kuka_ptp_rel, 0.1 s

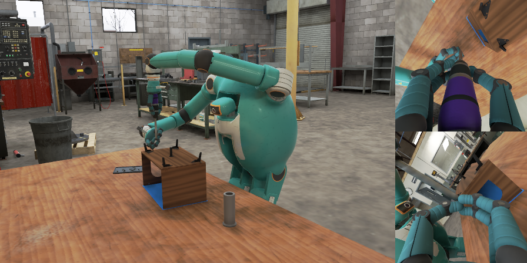R joints 13 54 -17 95 -34 62 -134, 399 -192 939, 17 99 0, 60 -10 -79, 0, tips 0 -4 129, 12 3 131, -12 3 130. L joints 123 4 -83 55 -66 88 114, 404 -196 1076, 2 -1 -100, 77 64 1, 21, tips 0 20 144, 12 -19 146, -12 -18 145. Torso joints 484. Base. Camera 1099 1338 1319, -51 -84 -20, -85 52 -3

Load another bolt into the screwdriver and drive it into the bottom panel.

L: PTP_REL {A1 0.15, A2 0.20, A3 0.05, A4 0.40, A5 -0.07, A6 -0.18, A7 0.34}
L: GRIP(6.7)
